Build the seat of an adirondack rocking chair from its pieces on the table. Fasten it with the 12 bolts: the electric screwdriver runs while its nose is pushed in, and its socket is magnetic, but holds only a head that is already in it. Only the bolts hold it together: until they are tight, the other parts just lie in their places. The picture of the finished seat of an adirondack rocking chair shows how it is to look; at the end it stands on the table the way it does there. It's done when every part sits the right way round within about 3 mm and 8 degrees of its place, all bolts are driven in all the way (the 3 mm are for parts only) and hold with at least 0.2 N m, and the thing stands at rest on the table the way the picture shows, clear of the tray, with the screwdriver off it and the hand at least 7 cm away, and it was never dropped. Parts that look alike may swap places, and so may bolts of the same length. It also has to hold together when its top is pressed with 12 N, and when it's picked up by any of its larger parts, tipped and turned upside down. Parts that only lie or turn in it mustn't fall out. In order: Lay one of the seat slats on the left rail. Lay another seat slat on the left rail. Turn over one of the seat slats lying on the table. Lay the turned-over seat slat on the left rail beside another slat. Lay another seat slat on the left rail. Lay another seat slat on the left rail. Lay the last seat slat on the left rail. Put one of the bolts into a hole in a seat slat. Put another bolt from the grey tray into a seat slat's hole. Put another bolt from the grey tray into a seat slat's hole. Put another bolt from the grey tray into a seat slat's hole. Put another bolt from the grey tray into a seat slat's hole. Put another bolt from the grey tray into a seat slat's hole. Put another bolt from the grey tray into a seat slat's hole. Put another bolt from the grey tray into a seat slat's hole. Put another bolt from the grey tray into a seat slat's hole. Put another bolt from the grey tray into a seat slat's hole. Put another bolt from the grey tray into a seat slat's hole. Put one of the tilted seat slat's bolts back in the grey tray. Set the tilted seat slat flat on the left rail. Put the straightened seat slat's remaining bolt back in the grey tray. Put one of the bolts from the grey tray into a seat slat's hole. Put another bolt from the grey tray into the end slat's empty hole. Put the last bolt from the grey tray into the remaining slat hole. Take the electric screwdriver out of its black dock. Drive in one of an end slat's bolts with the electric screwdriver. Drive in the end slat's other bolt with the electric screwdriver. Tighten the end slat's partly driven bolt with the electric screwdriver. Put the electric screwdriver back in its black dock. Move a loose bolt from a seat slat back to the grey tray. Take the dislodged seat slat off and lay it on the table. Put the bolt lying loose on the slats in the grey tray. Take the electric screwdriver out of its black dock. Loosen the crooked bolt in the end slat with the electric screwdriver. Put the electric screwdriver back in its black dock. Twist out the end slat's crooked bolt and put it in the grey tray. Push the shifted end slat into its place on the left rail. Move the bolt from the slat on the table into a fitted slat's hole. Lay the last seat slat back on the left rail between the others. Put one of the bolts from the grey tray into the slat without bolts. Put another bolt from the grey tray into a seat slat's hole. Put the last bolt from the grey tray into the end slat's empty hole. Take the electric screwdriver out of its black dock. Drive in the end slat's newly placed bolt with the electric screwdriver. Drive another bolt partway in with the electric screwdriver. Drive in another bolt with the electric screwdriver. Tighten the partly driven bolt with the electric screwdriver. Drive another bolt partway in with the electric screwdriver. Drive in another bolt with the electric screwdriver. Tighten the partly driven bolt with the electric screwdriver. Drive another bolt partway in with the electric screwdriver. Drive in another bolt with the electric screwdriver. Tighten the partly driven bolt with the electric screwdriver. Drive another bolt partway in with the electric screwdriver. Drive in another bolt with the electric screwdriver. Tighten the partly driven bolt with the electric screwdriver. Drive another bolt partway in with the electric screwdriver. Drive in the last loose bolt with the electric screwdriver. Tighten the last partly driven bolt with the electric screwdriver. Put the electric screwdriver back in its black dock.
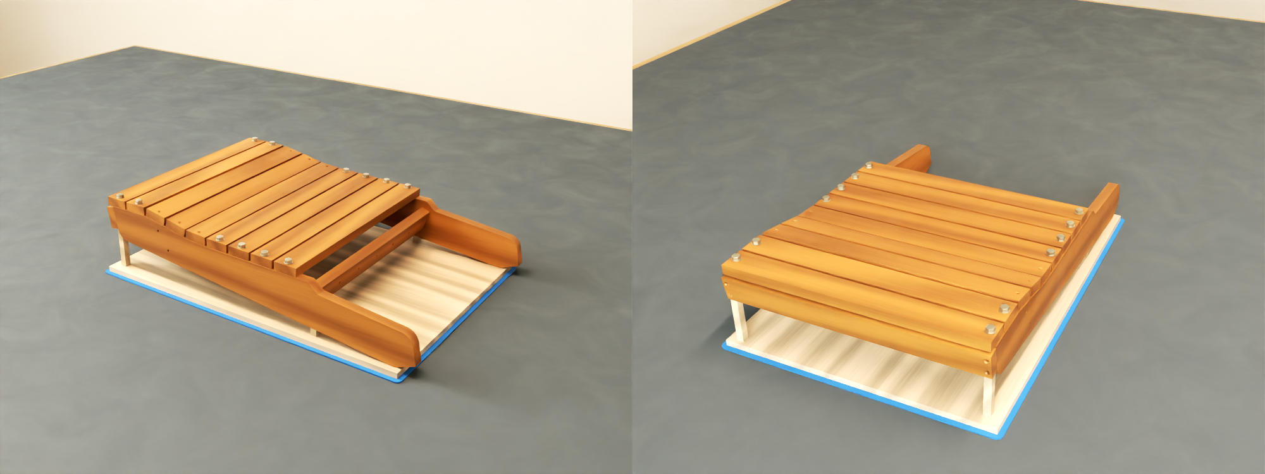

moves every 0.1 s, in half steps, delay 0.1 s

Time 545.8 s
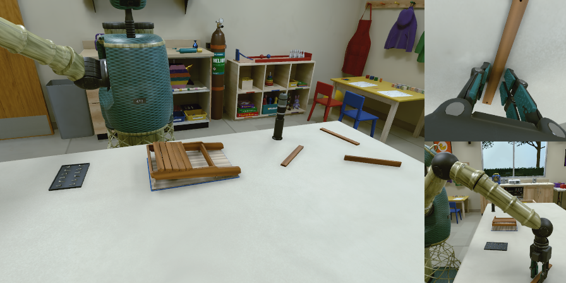C526 R325623369499600500463500407022e308500469

hold
hold
R502498500500500500494
hold
hold
